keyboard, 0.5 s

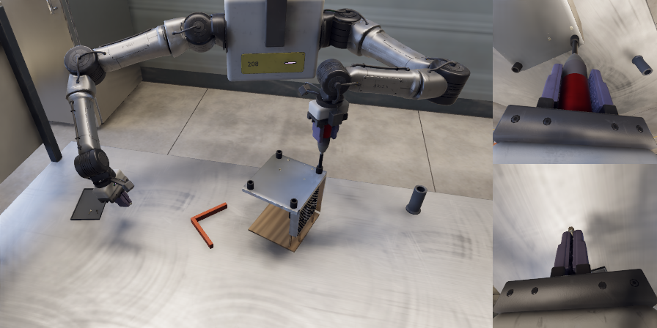R -394 883 875, 34 94 2, -31 13 -94, 2. L 215 633 890, 0 100 0, 92 0 38, 34. Base. Camera 960, 0 64 77, 100 1 0

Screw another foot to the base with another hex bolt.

R> d96 r32 s43 k2 q8 l16 x2 L> f1 x34
